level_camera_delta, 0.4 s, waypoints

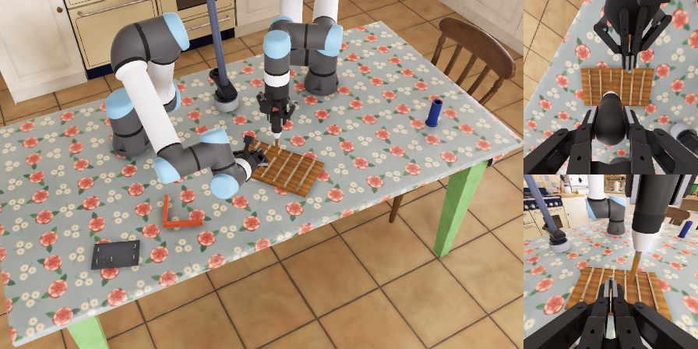R -33 1209 1218, 33 38 86, 94 -1 -35, 2. L 33 1098 1266, 1 100 -1, -89 1 45, 36. Camera 2151, -1 73 68, 100 1 0

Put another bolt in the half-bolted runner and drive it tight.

R590562546523451497498 L535497569500475500491
